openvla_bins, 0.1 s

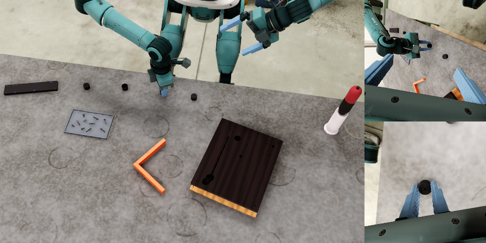R -69 -113 1320, 0 53 85, 35 79 -50, 21. L 163 -251 1144, -76 28 58, 64 47 61, 110. Base. Camera 1830, 0 -54 -84

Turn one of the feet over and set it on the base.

128 127 127 128 128 128 22 127 128 129 128 127 129 162 128 128 128
